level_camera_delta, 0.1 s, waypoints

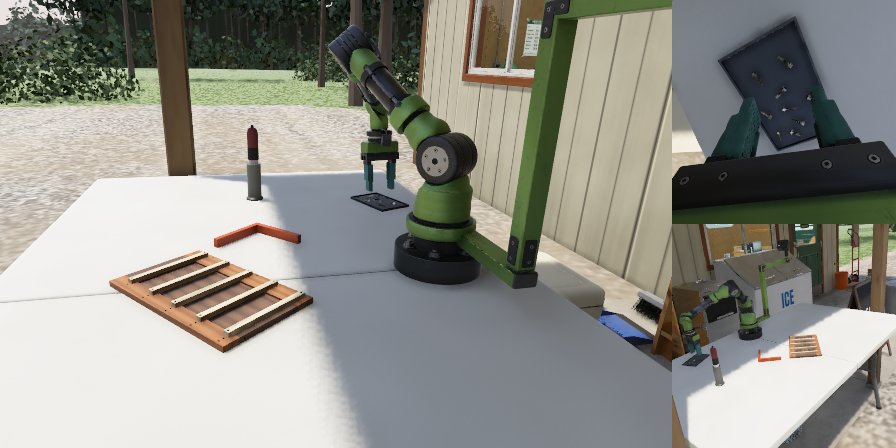R 130 330 1282, 6 99 -9, -95 3 -31, 54. Camera 382, 1 33 94, 100 -2 0

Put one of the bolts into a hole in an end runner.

R503502503516536501460
